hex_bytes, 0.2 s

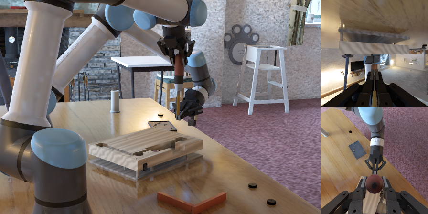R 68 208 1666, 17 88 43, 93 0 -38, 33. L 80 415 1694, -43 24 -87, 90 1 -44, 1. Camera 525, 0 22 98, 100 -2 0

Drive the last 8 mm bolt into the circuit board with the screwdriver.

8018137FE8D7804655BB5800801801800800800FFF
